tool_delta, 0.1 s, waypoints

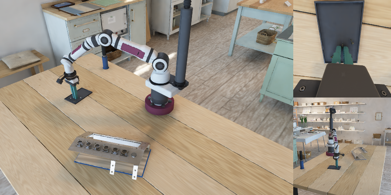R -441 835 1154, 0 100 -1, 78 0 -62, 6. Camera 850, 0 59 81, 100 0 0

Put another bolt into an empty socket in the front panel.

R496508480500499499500
